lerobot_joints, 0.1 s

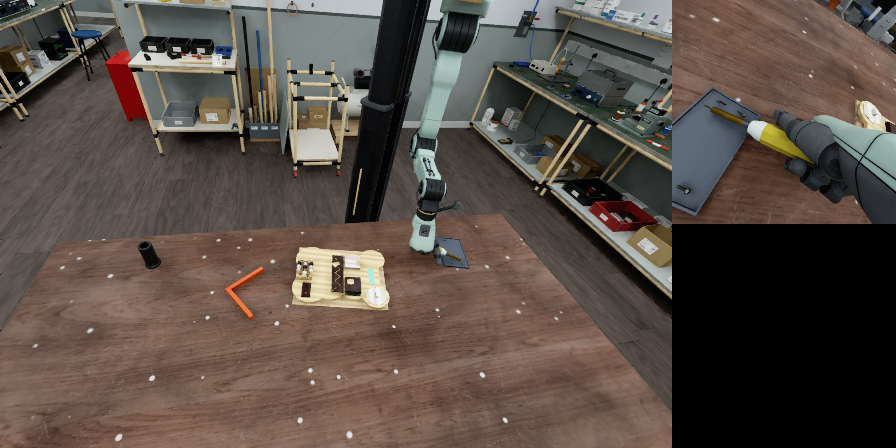R joints 63 1 100 1 -88 2, 286 -353 766, -15 37 -92, 40 -83 -40, 0, tips 80 114 95, 28 41 85, 7 38 70, -16 37 60. Torso joints 686. Base. Camera 407 -1215 1592, -37 64 -68, 82 57 9
{"j1.pos": 63.5, "j2.pos": 1.2, "j3.pos": 100.2, "j4.pos": 1.2, "j5.pos": -88.1, "j6.pos": 1.9, "grip.pos": 0, "thumb_x.pos": 80.3, "thumb_y.pos": 114.2, "thumb_z.pos": 95.0, "index_x.pos": 28.0, "index_y.pos": 40.5, "index_z.pos": 84.5, "middle_x.pos": 6.5, "middle_y.pos": 38.5, "middle_z.pos": 69.6, "ring_x.pos": -15.9, "ring_y.pos": 37.1, "ring_z.pos": 60.1, "t1.pos": 685.6, "forward.pos": 0.0, "left.pos": 0.0, "turn_left.pos": 0.0}

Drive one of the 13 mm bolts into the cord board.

{"j1.pos": 62.8, "j2.pos": 1.4, "j3.pos": 100.0, "j4.pos": 1.3, "j5.pos": -88.0, "j6.pos": 1.7, "grip.pos": 0, "thumb_x.pos": 78.7, "thumb_y.pos": 114.0, "thumb_z.pos": 95.6, "index_x.pos": 28.3, "index_y.pos": 40.9, "index_z.pos": 81.9, "middle_x.pos": 6.4, "middle_y.pos": 42.4, "middle_z.pos": 68.5, "ring_x.pos": -15.9, "ring_y.pos": 41.8, "ring_z.pos": 58.5, "t1.pos": 685.7, "forward.pos": 0.0, "left.pos": 0.0, "turn_left.pos": 0.0}
